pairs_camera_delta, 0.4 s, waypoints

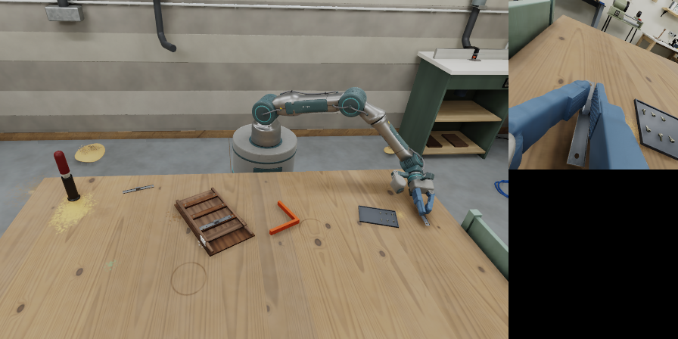R 670 167 1315, -10 79 -61, -99 -14 -2, 7. Base. Camera 1654, 3 -82 -56

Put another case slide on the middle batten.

position x=-7 y=-10 z=-6 rotation rx=+0.1 ry=-0.1 rz=+0.1 grip=+1 | base forward=+0 left=+0 turn_left=+0.0
